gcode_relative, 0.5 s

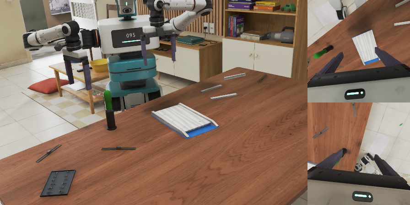R 432 -289 224, 0 0 -100, -81 -58 0, 128. L 431 95 290, 1 0 -100, -10 99 0, 128. Base. Camera 1943 -188 722, -91 14 -39, 19 98 -7

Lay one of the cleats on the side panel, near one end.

T1 G91 G1 X7.2 Y10.5 Z-0.3 A0.1 B-0.1 C1.5 S128.0
T2 G91 G1 X-1.9 Y9.9 Z0.3 A-0.1 B-0.1 C1.3 S128.0
M100 (base) 31.0 4.7 16.7
